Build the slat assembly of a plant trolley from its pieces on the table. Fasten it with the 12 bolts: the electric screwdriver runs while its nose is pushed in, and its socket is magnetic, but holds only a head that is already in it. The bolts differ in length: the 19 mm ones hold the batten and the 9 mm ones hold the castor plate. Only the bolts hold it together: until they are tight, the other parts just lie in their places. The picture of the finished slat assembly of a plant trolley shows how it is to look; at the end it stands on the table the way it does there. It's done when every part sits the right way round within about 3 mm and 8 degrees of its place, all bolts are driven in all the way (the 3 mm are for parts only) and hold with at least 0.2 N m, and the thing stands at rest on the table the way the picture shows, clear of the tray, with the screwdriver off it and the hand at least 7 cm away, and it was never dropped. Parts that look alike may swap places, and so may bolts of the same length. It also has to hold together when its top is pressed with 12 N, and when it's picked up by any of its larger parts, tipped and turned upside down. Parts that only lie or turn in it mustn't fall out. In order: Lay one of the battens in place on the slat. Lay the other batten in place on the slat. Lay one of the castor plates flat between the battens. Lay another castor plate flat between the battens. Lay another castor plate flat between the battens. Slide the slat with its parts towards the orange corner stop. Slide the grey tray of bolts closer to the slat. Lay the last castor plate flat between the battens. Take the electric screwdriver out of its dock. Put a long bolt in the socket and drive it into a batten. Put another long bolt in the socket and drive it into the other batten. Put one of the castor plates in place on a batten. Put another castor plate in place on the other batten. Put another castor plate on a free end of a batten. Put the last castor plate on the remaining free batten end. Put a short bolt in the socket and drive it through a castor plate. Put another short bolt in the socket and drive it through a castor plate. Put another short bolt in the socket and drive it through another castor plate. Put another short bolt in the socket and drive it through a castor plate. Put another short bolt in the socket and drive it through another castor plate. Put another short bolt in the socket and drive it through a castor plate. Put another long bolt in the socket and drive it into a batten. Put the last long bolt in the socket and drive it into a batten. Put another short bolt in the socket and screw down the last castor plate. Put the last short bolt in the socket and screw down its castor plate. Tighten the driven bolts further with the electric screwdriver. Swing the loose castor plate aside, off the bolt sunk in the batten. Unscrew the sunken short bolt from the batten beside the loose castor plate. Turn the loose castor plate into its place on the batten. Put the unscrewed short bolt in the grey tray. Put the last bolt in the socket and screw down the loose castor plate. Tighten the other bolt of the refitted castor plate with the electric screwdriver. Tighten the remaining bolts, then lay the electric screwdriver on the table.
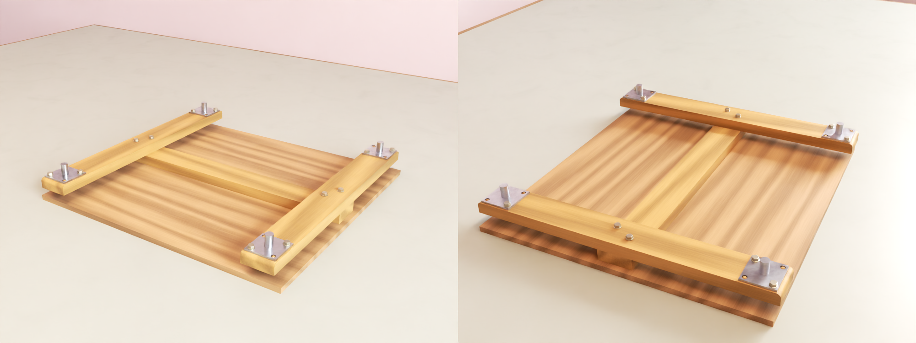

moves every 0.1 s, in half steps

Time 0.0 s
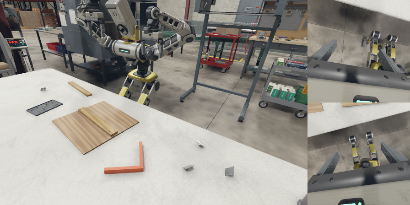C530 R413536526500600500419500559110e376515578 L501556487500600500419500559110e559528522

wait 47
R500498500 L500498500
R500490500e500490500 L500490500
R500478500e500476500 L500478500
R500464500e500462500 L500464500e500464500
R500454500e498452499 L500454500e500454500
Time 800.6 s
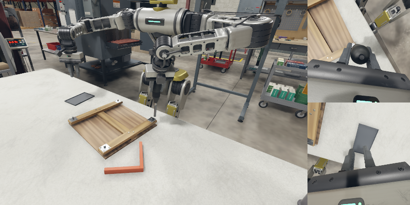C530 R396583462500600500400500501024e395524534 L507577411493591542599500516035e581512386

L500498500
L500498500501500498500
hold
hold
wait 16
L500502500
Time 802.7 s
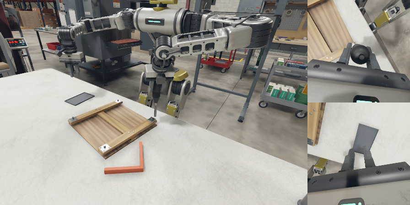C530 R396583462500600500400500501024e395524534 L507577411494590542599500516035e581512385

L500510500497500501500
L500516500
L500518500
L501514498
L500510500
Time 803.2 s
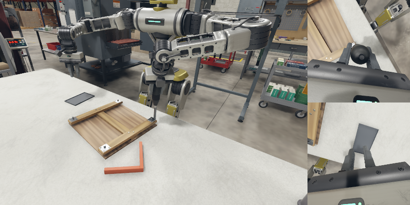C530 R396583462500600500400500501024e395524534 L507580411493591541599500516035e581513385

L502510501
L503510499
hold
L501508498497500498500
hold
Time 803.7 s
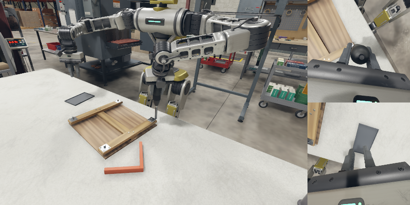C530 R397583462500600500400500501024e395524534 L507581412495590542599498516035e580514385

L493506493
hold
L496500495
L498500496
L496500495
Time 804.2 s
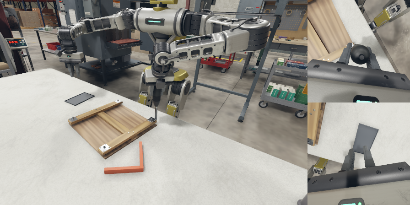C530 R397583462500600500400500501024e395524534 L507582412495591542599498515035e580514385

L493500493
L494502494
L496504495
L496508495
L496512495
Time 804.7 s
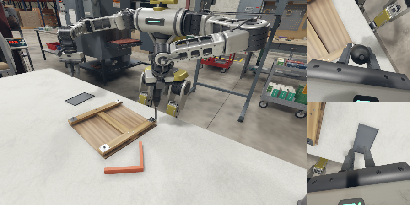C530 R397582462500600500400500501024e395524534 L507582412496590542599498515035e579514385

L496514495
L496512495
hold
L495512497
hold
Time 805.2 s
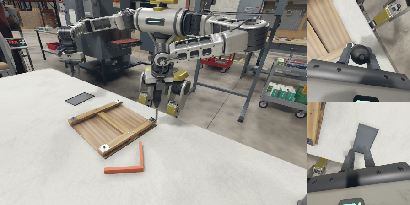C530 R397583462500600500400500501024e395524534 L508583412497591542599496516035e579515385

hold
hold
hold
hold
hold
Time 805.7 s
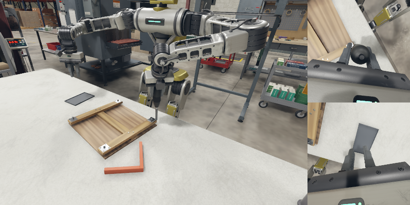C530 R397583462500600500400500501024e395524534 L508583412496591542599497516035e579515385

hold
hold
hold
hold
hold
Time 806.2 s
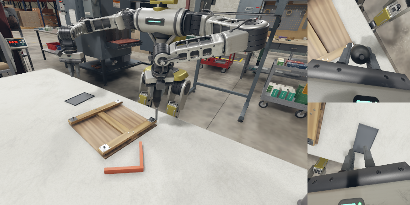C530 R397583462500600500400500501024e395524534 L508583412496591542599497516035e579515385

hold
hold
hold
hold
L493508496
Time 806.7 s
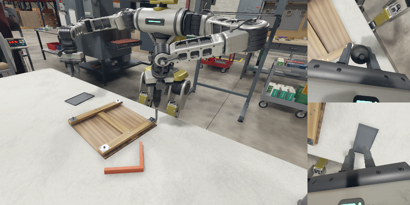C530 R397582462500600500400500501024e395524534 L507583412496591542599497516036e579515385

L493502496
L496496495499500509500
L505494489504500517500
L514496481510498525500
L523500474515498533500
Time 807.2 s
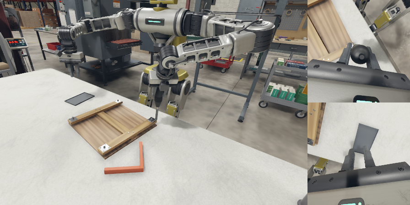C530 R397583462500600500400500501024e395524534 L510581410488586549599505516036e585515387

L528504470516500536500
L529506468518498535500
L525506471514498530500
L516504477507498523500
L507498485500498514500
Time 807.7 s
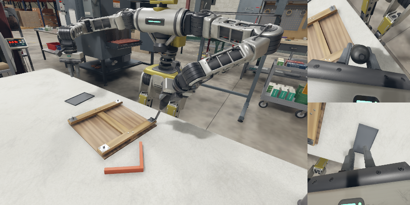C530 R396582462500600500400500501024e395524534 L517583404469573561595525518036e597518394

L501490491
L498480496498498503500
L498468496
L497462498497498501500
L497464505496500495500
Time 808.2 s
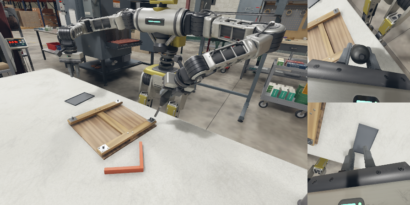C530 R396583462500600500400500501024e395524534 L517578404467573560594527519035e600516395

L489470510494500491500e493484493
L482484515490500486500
L474498519485500479500
L469508523484500473500
L467510522482500475500
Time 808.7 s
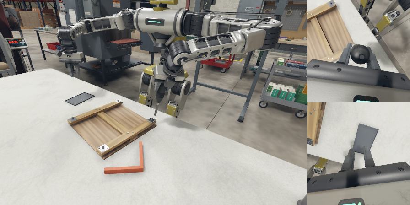C530 R396583462500600500400500501024e395524534 L511575409482585550598511516035e593514391

L472508518483500478500
L480504513485500482500
L485502509491500488500
L490500505495500492500
L496500502498500496500
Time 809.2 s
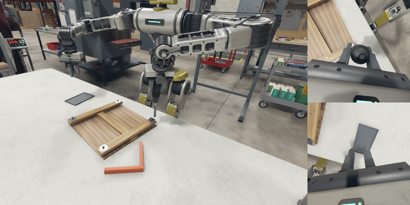C530 R396583462500600500400500501024e395524534 L506576411493591541599500516035e581513386

hold
hold
hold
hold
hold
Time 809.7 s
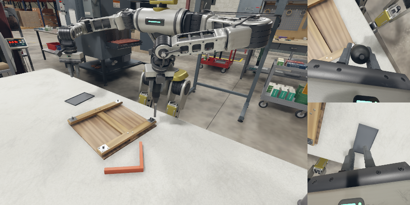C530 R396583462500600500400500501024e395524534 L506576412493591541599500516035e581513385

hold
hold
hold
hold
hold
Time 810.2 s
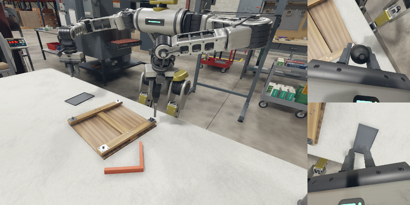C530 R396583462500600500400500501024e395524534 L506577412493591541599500516035e581513385

hold
hold
hold
hold
hold
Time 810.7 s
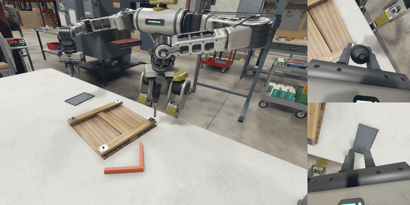C530 R396583462500600500400500501024e395524534 L506577412493591541599500516035e581513385

hold
hold
hold
hold
hold
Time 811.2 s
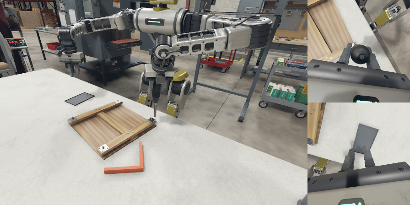C530 R396583462500600500400500501024e395524534 L506577412493591541599500516035e581513385

hold
hold
hold
hold
hold
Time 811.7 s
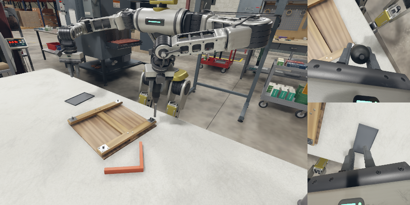C530 R396583462500600500400500501024e395524534 L506577412493591541599500516035e581513385

hold
hold
hold
L498500499
L495506497
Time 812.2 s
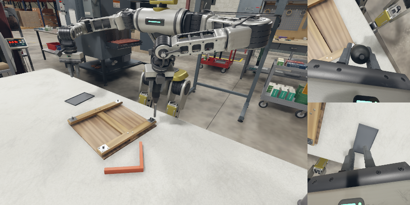C530 R396583462500600500400500501024e395524534 L506577411493591541599500516035e581513385

L493514493503500499500
L494516494
L499514497
L502510501
L502508501
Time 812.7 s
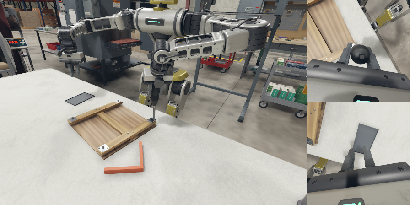C530 R396583462500600500400500501024e395524534 L505580411493591542599500516035e579514385

L501508503
L501508503
L501508498
L501506494
L502506497
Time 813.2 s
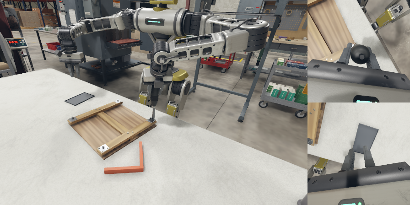C530 R396583462500600500400500501024e395524534 L505580411493590542599500516035e579515385

L504506500
L502506501
L499506497e494494499
Re500500500 L502506497
L507508497e502498501
